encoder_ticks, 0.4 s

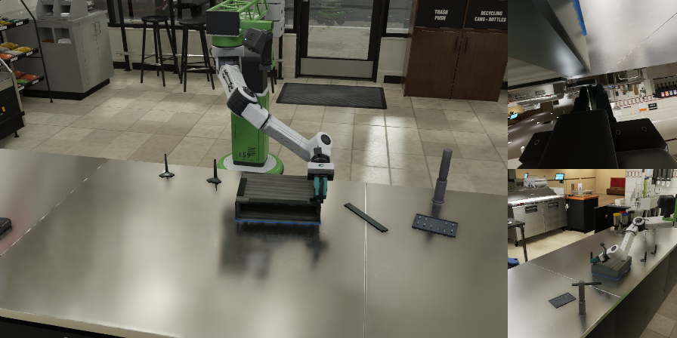R joints -18 86 -125 80 28 -74 -59, 882 483 117, 86 12 -50, -13 99 0, 17. Torso joints 372. Base. Camera 2366 574 965, -87 -20 -45, -22 98 -1
1839,3028,631,2953,2366,1202,1381,17,372,0,0,2048

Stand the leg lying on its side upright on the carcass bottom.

1840,3020,627,2952,2364,1201,1379,0,372,0,0,2048
